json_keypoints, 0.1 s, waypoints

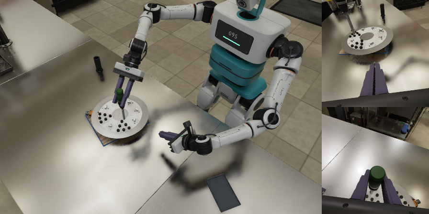R 722 -126 256, 65 28 -70, 39 -92 0, 30. L 613 49 99, 11 -83 -55, -99 -10 -4, 2. Base. Camera 1029 515 1025, -43 -49 -76, -77 64 1
{"right": {"points": [643.4, -159.6, 340.4, 712.1, -102.9, 256.2, 731.8, -148.9, 256.2]}, "left": {"points": [599.8, 148.8, 165.3, 601.7, 48.2, 98.9, 623.4, 50.4, 99.8]}, "base": [0.0, 0.0, 0.000]}

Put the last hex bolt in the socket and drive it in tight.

{"right": {"points": [616.5, -117.1, 362.6, 690.3, -73.3, 278.1, 698.4, -92.0, 278.0]}, "left": {"points": [603.2, 113.4, 156.7, 610.0, 4.7, 105.3, 630.2, 7.8, 105.6]}, "base": [0.0, 0.1, 0.000]}
